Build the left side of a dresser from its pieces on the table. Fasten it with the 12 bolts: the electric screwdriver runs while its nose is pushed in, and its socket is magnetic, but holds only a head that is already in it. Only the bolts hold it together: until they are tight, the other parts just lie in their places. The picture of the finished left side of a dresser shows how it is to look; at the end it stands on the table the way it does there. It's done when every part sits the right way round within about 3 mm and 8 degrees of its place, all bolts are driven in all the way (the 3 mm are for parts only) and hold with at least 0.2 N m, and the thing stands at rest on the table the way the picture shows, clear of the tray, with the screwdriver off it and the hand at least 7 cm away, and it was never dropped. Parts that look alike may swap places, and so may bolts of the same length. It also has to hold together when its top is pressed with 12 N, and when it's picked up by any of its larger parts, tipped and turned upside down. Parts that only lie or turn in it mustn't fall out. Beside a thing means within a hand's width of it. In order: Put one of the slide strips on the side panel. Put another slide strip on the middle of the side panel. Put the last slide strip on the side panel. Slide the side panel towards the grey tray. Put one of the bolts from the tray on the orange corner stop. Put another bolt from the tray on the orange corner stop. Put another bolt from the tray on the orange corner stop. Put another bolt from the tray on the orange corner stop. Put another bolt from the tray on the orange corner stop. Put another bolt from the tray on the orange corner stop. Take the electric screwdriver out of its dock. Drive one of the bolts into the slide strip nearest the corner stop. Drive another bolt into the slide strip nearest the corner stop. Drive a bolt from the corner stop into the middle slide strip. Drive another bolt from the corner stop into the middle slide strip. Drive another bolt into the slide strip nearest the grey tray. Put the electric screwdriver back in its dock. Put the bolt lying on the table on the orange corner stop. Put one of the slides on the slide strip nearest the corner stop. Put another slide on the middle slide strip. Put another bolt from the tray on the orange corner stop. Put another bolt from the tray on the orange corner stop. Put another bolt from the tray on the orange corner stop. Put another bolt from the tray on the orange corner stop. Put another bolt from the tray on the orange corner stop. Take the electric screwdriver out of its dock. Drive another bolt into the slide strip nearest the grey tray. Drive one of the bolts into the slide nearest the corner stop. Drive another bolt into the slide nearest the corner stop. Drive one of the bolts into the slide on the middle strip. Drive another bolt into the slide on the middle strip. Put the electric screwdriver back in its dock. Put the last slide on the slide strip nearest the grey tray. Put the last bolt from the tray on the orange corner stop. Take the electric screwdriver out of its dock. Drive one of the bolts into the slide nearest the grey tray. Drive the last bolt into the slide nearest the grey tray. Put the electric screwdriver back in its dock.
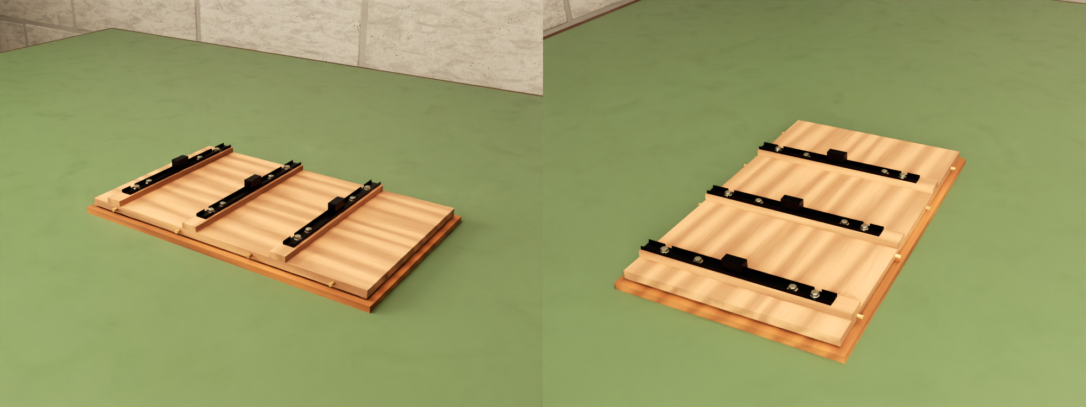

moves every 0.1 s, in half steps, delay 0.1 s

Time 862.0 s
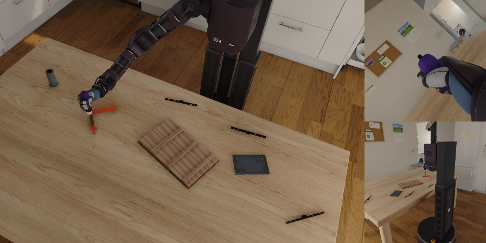C552 R419756461523490403403488478000t531554586i516529563m505527562r493523558l482527550e471740554

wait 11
Rl501509493
hold
hold
hold
hold
hold
Rm500512485
hold
hold
hold
hold
hold
hold
Rr498512488
hold
hold
hold
hold
hold
hold
R504498500
Rl501508492
hold
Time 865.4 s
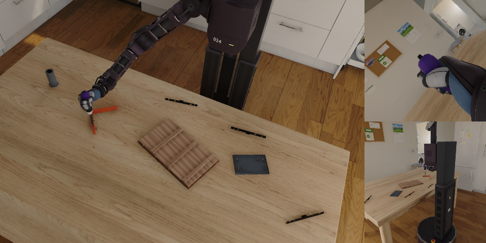C552 R419756462523490403403488478000t531554586i516529563m504527562r492523558l481527550e472740554

Rm501512485r499513489
hold
hold
hold
hold
hold
hold
Rm500512485r499512488
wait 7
Rm500512486
hold
hold
hold
hold
R504490500
R504476500
R514468499504496506500
R538472495506486521500
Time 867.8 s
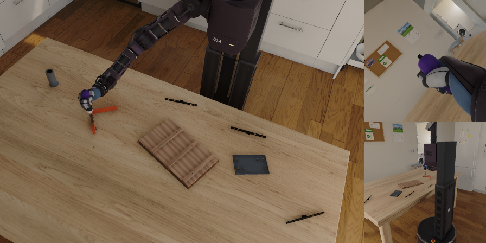C552 R420753462523490403403488478000t531554586i516529563m505527562r493523558l482527550e472740555

R567488491511474535500
R587508491516466547500
R597526495520460554500
R600538502520458556500
R596546509520458558500
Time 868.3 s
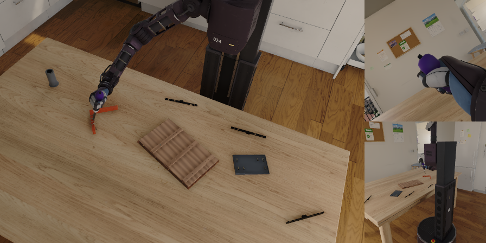C552 R438755460545512412420462454000t531554586i516529563m505527562r493523558l482527550e469736560

R591556517522458558500m499512486
R582566524522456558500
R576572532522456560500
R565574539522456560500
R559576547522456560500
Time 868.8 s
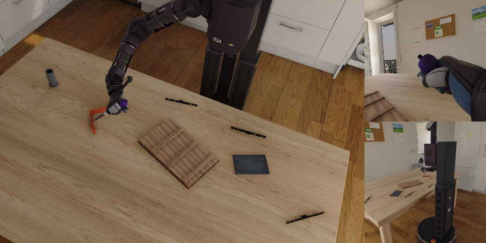C552 R459772466557550435464444425000t531554586i516529563m504527562r493523558l481527550e466732561

R548576550522456558500m500512485
R534574551520458556500
R520568548518462552500
R511560543517468545500m501512485
R504552532513474535500
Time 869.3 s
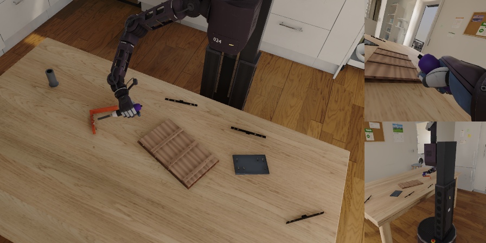C552 R467791478544582463516453413000t531554586i516529563m504527562r493523558l481527550e463728561

R496546520510482525500
R491538509507490515500
R492528501
R494520500
hold
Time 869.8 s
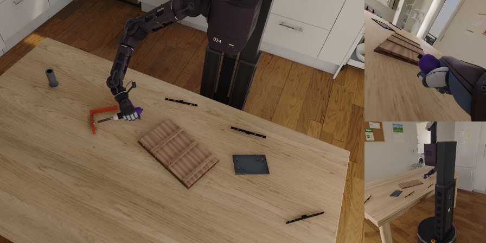C552 R465801482536590473531461413000t531554586i516529563m505527562r493523558l482527550e463729557

hold
hold
hold
Rl501509493
R500498500498500502500
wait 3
